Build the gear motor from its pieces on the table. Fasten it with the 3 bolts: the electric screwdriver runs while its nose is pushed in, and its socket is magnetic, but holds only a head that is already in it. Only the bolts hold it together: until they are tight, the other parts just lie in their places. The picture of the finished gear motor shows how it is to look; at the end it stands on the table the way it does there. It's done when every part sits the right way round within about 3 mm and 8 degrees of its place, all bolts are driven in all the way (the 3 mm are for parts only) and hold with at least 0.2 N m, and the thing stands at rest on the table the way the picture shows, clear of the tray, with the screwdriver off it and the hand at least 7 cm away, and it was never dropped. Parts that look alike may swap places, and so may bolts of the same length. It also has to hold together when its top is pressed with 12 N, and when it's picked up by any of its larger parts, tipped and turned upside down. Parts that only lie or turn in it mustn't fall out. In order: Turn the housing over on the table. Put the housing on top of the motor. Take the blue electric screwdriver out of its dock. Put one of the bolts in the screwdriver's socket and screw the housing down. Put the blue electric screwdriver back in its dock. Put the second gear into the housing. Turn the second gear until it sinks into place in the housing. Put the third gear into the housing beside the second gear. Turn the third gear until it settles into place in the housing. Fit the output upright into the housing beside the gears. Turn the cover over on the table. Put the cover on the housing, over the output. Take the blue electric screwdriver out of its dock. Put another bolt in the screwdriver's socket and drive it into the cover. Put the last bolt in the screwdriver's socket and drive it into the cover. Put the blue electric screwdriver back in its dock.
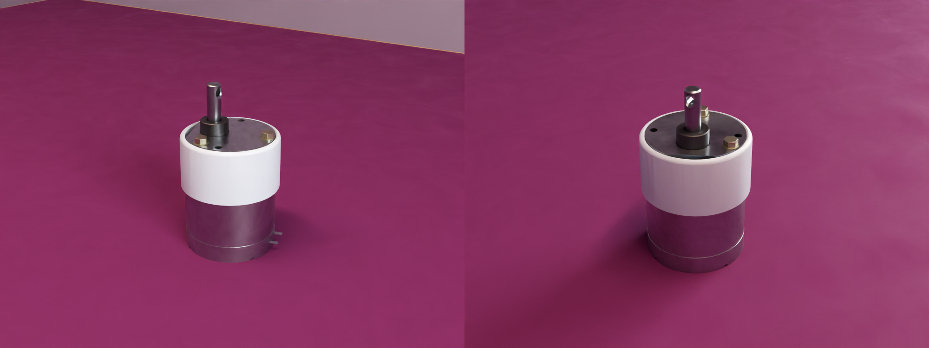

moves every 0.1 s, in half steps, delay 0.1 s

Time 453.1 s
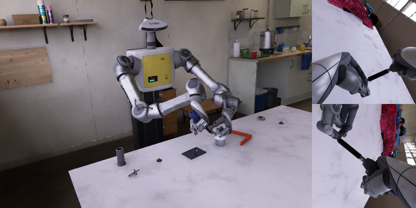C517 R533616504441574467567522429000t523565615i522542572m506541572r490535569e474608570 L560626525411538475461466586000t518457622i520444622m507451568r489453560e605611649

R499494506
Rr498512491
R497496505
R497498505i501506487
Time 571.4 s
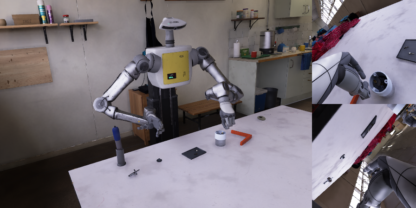C517 R481635560453503412588511454104t509490633i525609636m506612635r489613632e402616641 L590641571501600499487501599000t518461623i519437624m507453580r489457571e632620667

L483510501
L480512501
L486510501
L494504502
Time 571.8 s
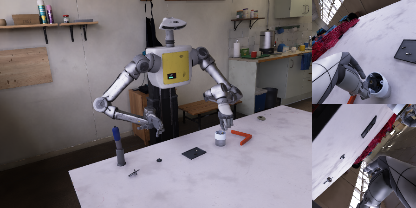C517 R481635560453503412588511454104t509490633i525609636m506612635r489613632e402616641 L587643571501600499487501599000t518461623i519437624m507453580r489457571e630621666

L498500501
hold
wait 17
L501500504
L503506503
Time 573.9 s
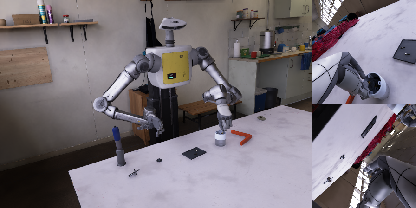C517 R481635560453503412588511454104t509490633i525609636m506612635r489613632e402616641 L586644570501600499487501599000t518461623i519437624m507453580r489457571e629622666

L503510503
L503512503
L501512502
L501510502
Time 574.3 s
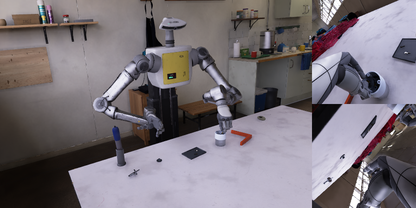C517 R481635560453503412588511454104t509490633i525609636m506612635r489613632e402616641 L586646571501600499487501599000t518461623i519437624m507453580r489457571e629622667

Lt500498500i500502500
Lt500497499i500503499r500500499
L501498502500502500500t501494498i501506498m500500497r500500497
Lt501492497i502507496m500500496
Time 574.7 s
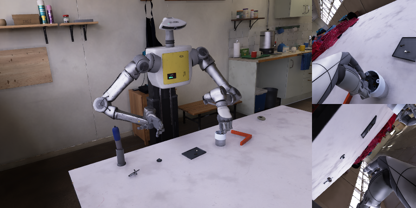C517 R481635560453503412588511454104t509490633i525609636m506612635r489613632e402616641 L586647570501600499487501599000t518460622i519438624m507453580r489457571e629623668

Lt500493498i501507497r500500497
Lt500497499i500502499m500500497r500500497
Lt500497499i500501500m500500497r500500497
Lt500496499i500502500m500500497r500500497
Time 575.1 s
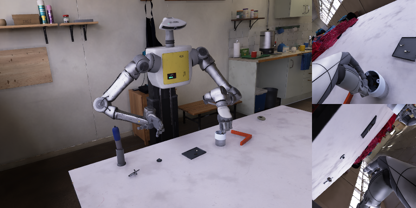C517 R481635560453503412588511454104t509490633i525609636m506612635r489613632e402616641 L586647570501600499488501599000t519456621i520443622m507453576r489457568e629623668

Lt500496499m500500497r500499497
Lt500496499m500500497
Lt500496499m500499498
Lr500499499
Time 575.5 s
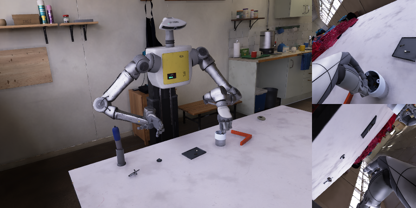C517 R481635560453503412588511454104t509490633i525609636m506612635r489613632e402616641 L586647570501600499488501599000t519456622i520443622m507453572r489456564e629623668

Lm499499501r500499500
hold
Lr500500501
Lm500500501
L500498503
L501496502
Lt500496498
L501494502t500495498i500503499
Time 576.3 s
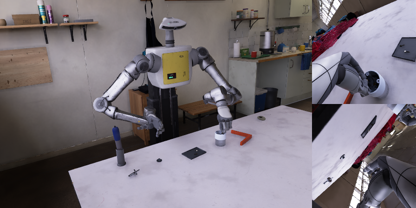C517 R481635560453503412588511454104t509490633i525609636m506612635r489613632e402616641 L586647570501600499488501599000t519456622i520443622m507452572r489455564e629622667

Li501504499
L501492502t501494497i501505498m500500499r500499499
Lt501493497m500499498r500499498
L500494503t501492497i501506497m500500497r500499497
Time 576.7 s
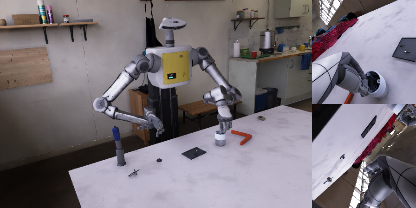C517 R481635560453503412588511454104t509490633i525609636m506612635r489613632e402616641 L586646570501600499488501599000t519456622i520443623m507452572r489455564e629622667

L500494503t501492497m500499497
L500494503498510501500t501492497
L500496503500524500500t501492497
L501496502500536500500t501492497
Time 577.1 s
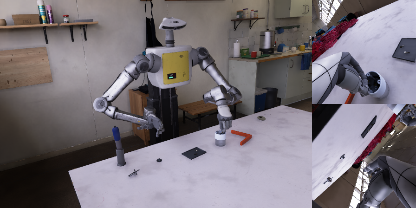C517 R481635560453503412588511454104t509490633i525609636m506612635r489613632e402616641 L586645570501600499490501600000t519456622i520443623m507451569r489454561e630622667

L500498500500540500500t501492497i501507497r500499499
L500498500500540503500t501492497
L501498502500538503500t500492496m500500499
L501500502500538500500t501492496
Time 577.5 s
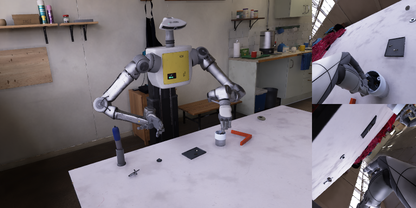C517 R481635560453503412588511454104t509490633i525609636m506612635r489613632e402616641 L586645570501600499517501598000t519455622i519443623m507451568r489453560e636617668

L501500502500538500500t501492496
L501500502501540502500t501492496i502508496
L501498502500540503500t500493498
L500498503498538501500t500493498i501507496
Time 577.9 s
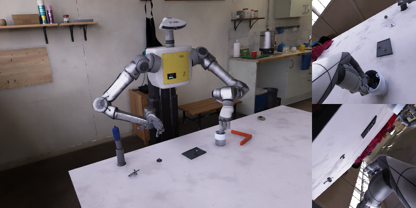C517 R481635560453503412588511454104t509490633i525609636m506612635r489613632e402616641 L586646570500600499544501590000t519454621i520443623m507451567r489453560e642611667

L501498504500488500500t501494498
Lt501493497i501508496
Lt500493497
Lt500493497
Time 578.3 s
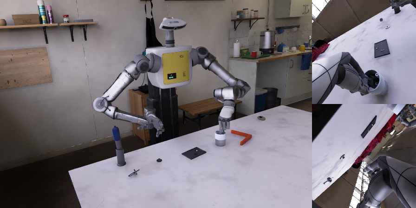C517 R481635560453503412588511454104t509490633i525609636m506612635r489613632e402616641 L586646570500600499546501589000t519453622i519443623m507451567r489453560e643610667

L501500502t500493497
Lt501493497
Lt501495498i501506497m500500501r500501501
Lt500500499i500501498m500501506r500502505
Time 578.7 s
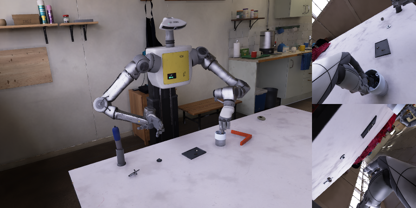C517 R481635560453503412588511454104t509490633i525609636m506612635r489613632e402616641 L587646570500600499546501589000t519453622i520443623m507451567r489453560e643610667

Lt499506500i499496500m500503509r500503508
Lt499508500i499494500m500501508r500500507
Lt499506501i499495501r500501506
Lm500500502r500501504
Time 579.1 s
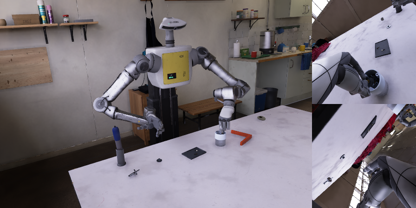C517 R481635560453503412588511454104t509490633i525609636m506612635r489613632e402616641 L586646570500600499546501589000t518460622i519439623m507453576r489455568e643610667

L500496503m500500502
L501490502m500500502
L504484499m500500502
L510478497m500500502
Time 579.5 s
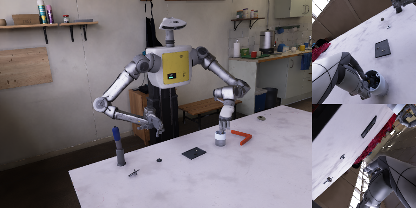C517 R481635560453503412588511454104t509490633i525609636m506612635r489613632e402616641 L587645570500600499546501589000t518461622i519437624m507453578r489457571e643610666

L515478496
L518482493
L513488494
hold
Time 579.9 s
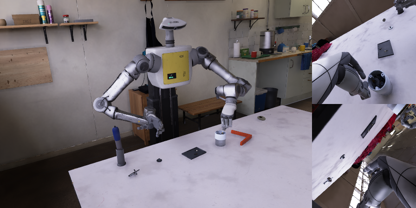C517 R481635560453503412588511454104t509490633i525609636m506612635r489613632e402616641 L589641569500600499546501589000t518461622i519437624m507454580r489457571e645607665

L501496502
hold
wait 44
L501500494502502499500
L499502486503502500500
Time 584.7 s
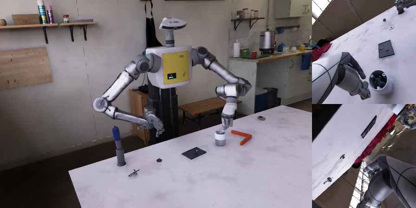C517 R481635560453503412588511454104t509490633i525609636m506612635r489613632e402616641 L590641568500600499546501589000t518461622i519437624m507454580r489457571e645607665

L495508465507504502500
L492514445510508502500
L488516430513510503500
L488516428513508503500
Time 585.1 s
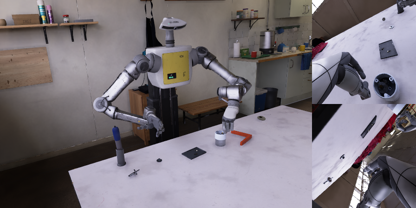C517 R481635560453503412588511454104t509490633i525609636m506612635r489613632e402616641 L588643559499600505550496587000t518461622i519437624m507454580r489457571e642604657

L489510442508506501500
L490506462506504501500
L496502483503502500500
hold
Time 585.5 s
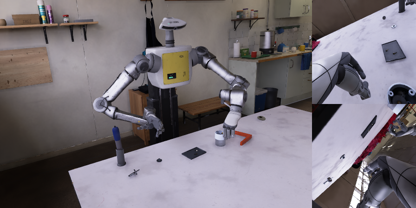C517 R481635560453503412588511454104t509490633i525609636m506612635r489613632e402616641 L586646549498599513553490584000t518461622i519437624m507454580r489457571e633598644

hold
L500498503
hold
hold
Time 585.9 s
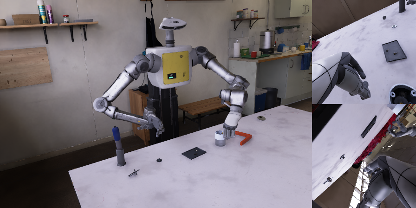C517 R481635560453503412588511454104t509490633i525609636m506612635r489613632e402616641 L586646548498599513553490584000t518461622i519437624m507454580r489457571e632597643

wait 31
L501498504
L500498510499496498500
L502496519497488500500
L503496536494476499500
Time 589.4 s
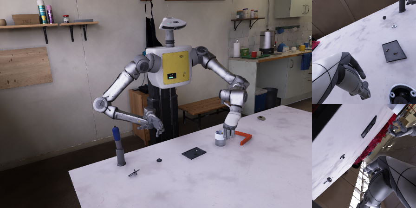C517 R481635560453503412588511454104t509490633i525609636m506612635r489613632e402616641 L586646549499599512553490584000t518461622i519437624m507454580r489457571e633598644

L503494552493464498500
L500494567491454495500
L500494574488446494500
L498494571489448496500
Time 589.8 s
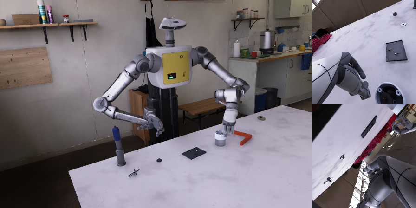C517 R481635560453503412588511454104t509490633i525609636m506612635r489613632e402616641 L586645558498600507531494595000t518461622i519437624m507454580r489457571e637606654

L499494560491454495500
L500496541493466495500
L501498527497478497500
L501498514
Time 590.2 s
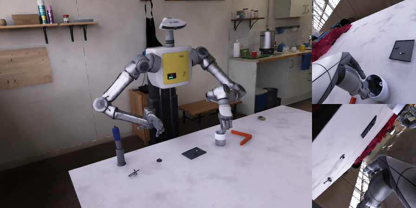C517 R481635560453503412588511454104t509490633i525609636m506612635r489613632e402616641 L586644569500600499499501600000t518461622i519437624m507454580r489457571e635617665

L499498506502496499500
hold
L500498503
hold
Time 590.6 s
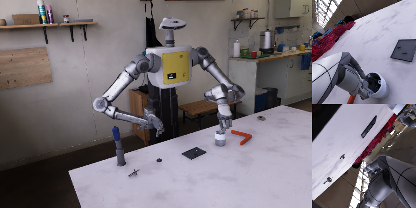C517 R481635560453503412588511454104t509490633i525609636m506612635r489613632e402616641 L586644570500600499494501600000t518461622i519437624m507454580r489457571e634618666

hold
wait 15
L501504502
L501510502
L500514503
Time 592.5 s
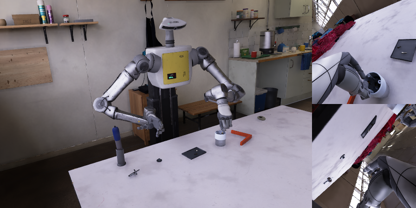C517 R481635560453503412588511454104t509490633i525609636m506612635r489613632e402616641 L586644571501600499494501600000t518461622i519437624m507454580r489457571e634618666

L498514501
L500512500
L501508502t500498500i500502500
Lt500498499i500502499
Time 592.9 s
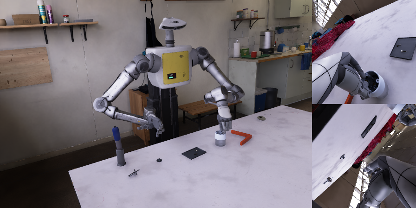C517 R481635560453503412588511454104t509490633i525609636m506612635r489613632e402616641 L586647570501600499494501600000t518461622i519437624m507454580r489457571e633619667

Lt501495498i501505498m500499498r500500498
Lt501494498i501506497m500500496r500500497
Lt500493498i501507497r500500497
Lt500496499i500504499m500500497r500500497
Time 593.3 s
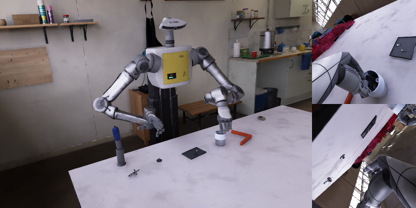C517 R481635560453503412588511454104t509490633i525609636m506612635r489613632e402616641 L586648570501600499494501600000t518457621i519440622m507453578r489457569e633619667

Lt500498500i500501500m500500497r500500497
Lt500497499i500501500m500500497r500500497
Lt500497499m500500497r500499498
Lt500497499m500499498
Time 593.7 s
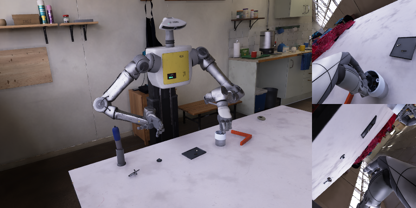C517 R481635560453503412588511454104t509490633i525609636m506612635r489613632e402616641 L586647570501600499494501600000t519457621i520442622m507453574r489457566e633619667

Lt500497499r500499499
Lt500497499
Lt500497499
Lt500497499
Lt500497499m500500501
L501498502t500497499
L501496502t500497499
L501494502t500497499
Lt500496499i500502500
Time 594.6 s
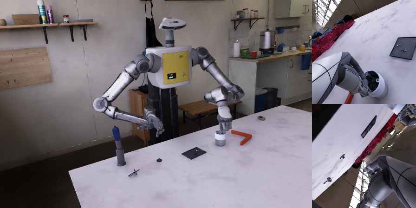C517 R481635560453503412588511454104t509490633i525609636m506612635r489613632e402616641 L586647570501600499494501600000t519456621i520442622m507452572r489455564e633619667

L501494502t500496499i500503499m499500499
L500494503t500495498i501504498m500500498r500499498
L500494503t500494498i501505498m500500497
L500494503t500493498i501506498r500499498
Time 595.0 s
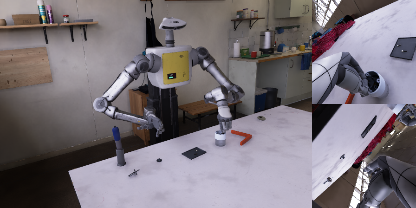C517 R481635560453503412588511454104t509490633i525609636m506612635r489613632e402616641 L586646570501600499494501600000t519456622i520442623m507452572r489455564e634619667

L500494503t501493498m500499498r500499498
L500494503498510501500t501493497m500499498
L501496502498524501500t501492497i502507497
L501498502500536500500
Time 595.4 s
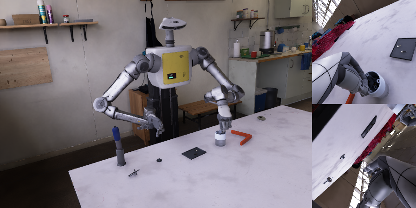C517 R481635560453503412588511454104t509490633i525609636m506612635r489613632e402616641 L586646570500600499497501600000t519456622i519443623m507452569r489454561e634618667

L500498500500540500500
L500498500500540500500t501492496i500508496
L498500501498538501500t501491496
L498500501498538501500t501491496
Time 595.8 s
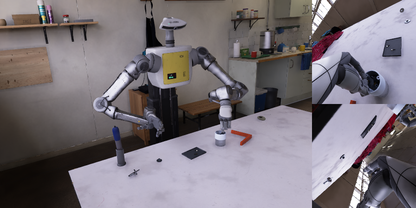C517 R481635560453503412588511454104t509490633i525609636m506612635r489613632e402616641 L586646570501600499523501597000t519456623i520443624m507451568r489454561e640613667

L501500502501540502500t501491496
L500498500501540502500t501491496
L500498500498540501500t501491497
L500498503498540501500t501491497
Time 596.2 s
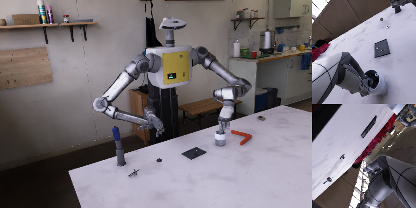C517 R481635560453503412588511454104t509490633i525609636m506612635r489613632e402616641 L586646570500600499550501587000t519456622i519443624m507451568r489454561e646606665

L500498503500538500500t501491496
L500498500501538502500t501492496
L500500500501538502500t501492496
L498500501500540500500t501492496
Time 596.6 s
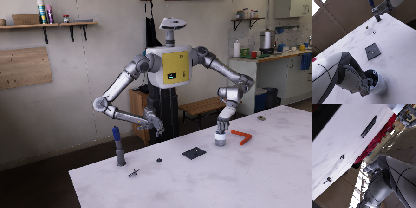C517 R481635560453503412588511454104t509490633i525609636m506612635r489613632e402616641 L586646570500600498572501569000t519455623i519443624m507451568r489454561e649599662

L498498501500540500500
L498498501500540500500
L500498503500538500500
L498498501500538500500t501491497
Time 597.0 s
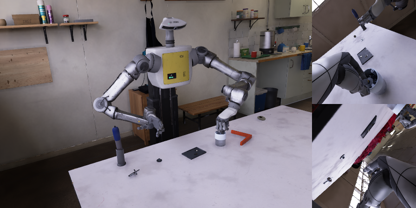C517 R481635560453503412588511454104t509490633i525609636m506612635r489613632e402616641 L586646570499600499589501546000t519456623i519443624m507451568r489454561e649593657

L498500501500540500500t501491497
L500500503500532500500t501491497
L500502503t501491496
L500502503502504499500t501492496
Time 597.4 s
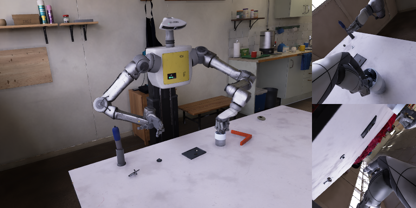C517 R481635560453503412588511454104t509490633i525609636m506612635r489613632e402616641 L586646570499600498598502521000t519455623i519443624m507451568r489454561e646590652

Lt501492496
Lt501492496
Lt501491496
Lt501491496
Lt501492496
Lt501496498i501503498
Lt500501500i500500501
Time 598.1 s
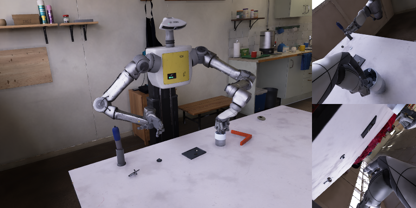C517 R481635560453503412588511454104t509490633i525609636m506612635r489613632e402616641 L586646570499600499598501519000t519456623i519443623m507451568r489454561e646590651

Li500499500
Lt500501500
Lt500501500i500498500
Lt500502500i500498500
Lt499506500i499494500m500500501r500501501
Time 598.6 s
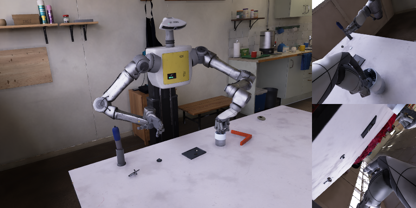C517 R481635560453503412588511454104t509490633i525609636m506612635r489613632e402616641 L586647570499600499598501519000t518457623i520441624m507451568r489454561e645590651

Lt499505500m500501506r500502505
Lt499503500i499497500r500503507
Lm499500506r500502507
L501494502m499499504r500501505
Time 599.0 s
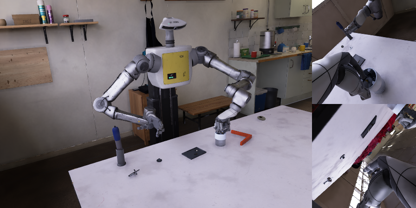C517 R481635560453503412588511454104t509490633i525609636m506612635r489613632e402616641 L586647570499600499598501520001t518462623i519436624m507453573r489456566e646590651

L501490502i500501500m499499504r500500504
L500486503m500500502
L500484503m500500502
L500486503m500500502
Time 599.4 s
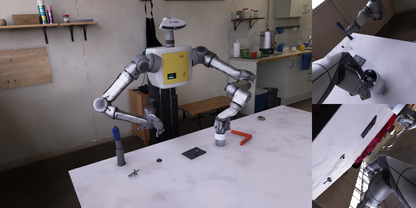C517 R481635560453503412588511454104t509490633i525609636m506612635r489613632e402616641 L586645570499600499598501520002t518462623i519436624m507452577r489457571e646590651

Lm500500502
Lm500500502
Lm500500502
hold
Lm500500501
L501498502500498500500
L501498502500490500500
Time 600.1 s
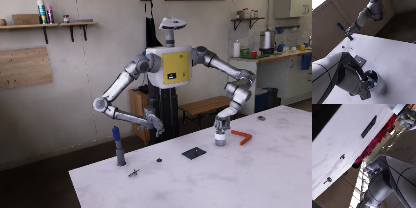C517 R481635560453503412588511454104t509490633i525609636m506612635r489613632e402616641 L586644570499600499598501520001t518462623i519436624m507453580r489457571e646589651

L503498503500478500500
L502500506498464501500
L502500506498452501500
L501500504498448501500
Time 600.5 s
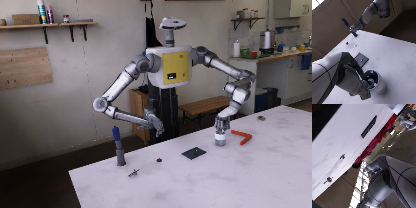C517 R481635560453503412588511454104t509490633i525609636m506612635r489613632e402616641 L586644570499600499594501534001t518462623i519437624m507453580r489457571e648590654

L501498502500446500500
L501498502500444500500
L500498503499444498500
L501500504497442500500
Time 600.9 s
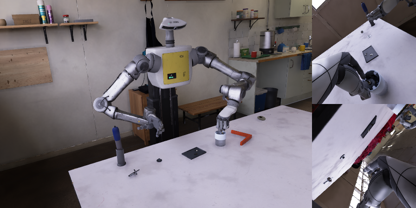C517 R481635560453503412588511454104t509490633i525609636m506612635r489613632e402616641 L586644570499600500574501567001t518462623i519437624m507453580r489457571e650595660

L501498504497442500500
L501500504499440498500
L499500506499438498500
L499500506499438498500
